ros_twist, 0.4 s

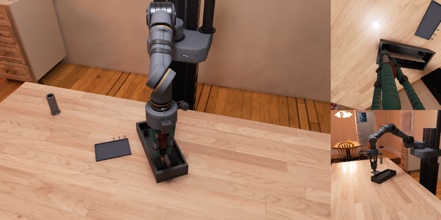R 667 134 157, 1 0 -100, 0 -100 0, 32. Base. Camera 1294 323 886, -74 -21 -64, -27 96 -1

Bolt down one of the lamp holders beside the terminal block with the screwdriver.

twist: {linear: {x: 0.001, y: 0.001, z: -0.016}, angular: {x: 0.00, y: 0.00, z: 0.00}}
gripper: {position: 0.000}
cmd_vel: {linear: {x: 0.000, y: 0.000}, angular: {z: 0.000}}
